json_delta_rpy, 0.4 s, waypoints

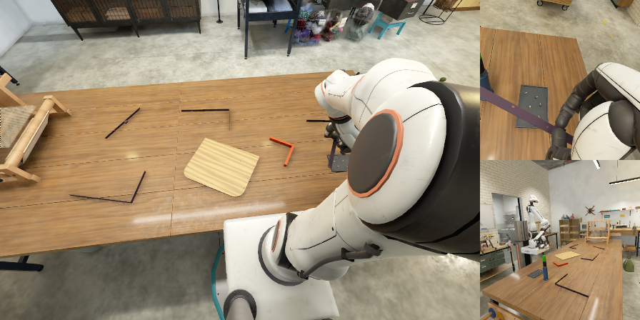R 414 -271 217, 30 -1 -95, -47 -87 -14, 0, tips 25 54 154, 27 77 157, 9 64 89, -14 61 80, -31 59 72. Base. Camera 9 148 789, 53 -6 -85, -12 -99 0

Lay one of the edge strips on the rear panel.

{"arm": {"position": {"x": 13.2, "y": 140.4, "z": -35.2}, "rotation": {"roll": 5.2, "pitch": 2.6, "yaw": -1.8}, "thumb": {"thumb_x": 1.0, "thumb_y": 7.0, "thumb_z": -3.0}, "index": {"index_x": 1.3, "index_y": -8.3, "index_z": -4.5}, "middle": {"middle_x": 0.0, "middle_y": 0.1, "middle_z": 0.0}, "ring": {"ring_x": -0.2, "ring_y": -0.3, "ring_z": 0.2}, "little": {"little_x": 0.8, "little_y": -0.4, "little_z": -0.1}}}
